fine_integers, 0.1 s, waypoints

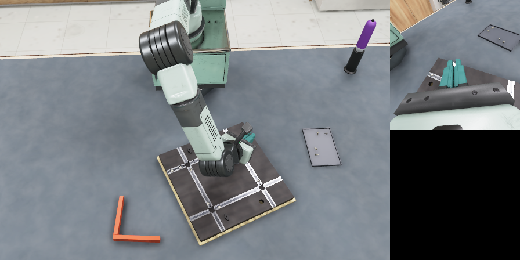R 338 170 96, -68 53 -50, 61 79 0, 6. Camera 1001 -31 1071, -58 3 -81, 5 100 0
33781,16994,9613,-6822,-20105,-3952,560

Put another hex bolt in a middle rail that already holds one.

33557,14994,7621,-7494,-19015,-4774,628
